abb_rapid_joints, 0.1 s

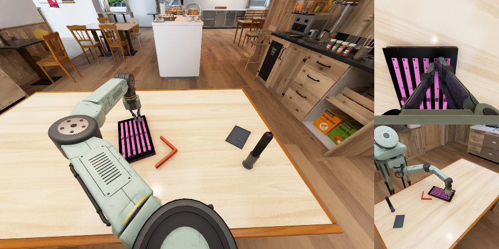R joints -55 100 99 62 79 86 -26, 819 283 40, 1 4 -100, 35 -94 -3, 6. Torso joints 586. Base. Head -2 45. Camera 237 -3 558, 71 -2 -71, -4 -100 0
MoveAbsJ [-55.5,99.7,99.4,62.1,79.2,86.1,-25.9], vmax, fine, tool0;
g_MoveTo 5.9;
Set_torso [586.2];
Set_base [0.0,0.0,0.0];
Set_head [-2.0,45.1];

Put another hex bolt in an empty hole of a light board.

MoveAbsJ [-55.5,99.5,99.5,62.1,79.3,85.9,-25.9], vmax, fine, tool0;
g_MoveTo 3.6;
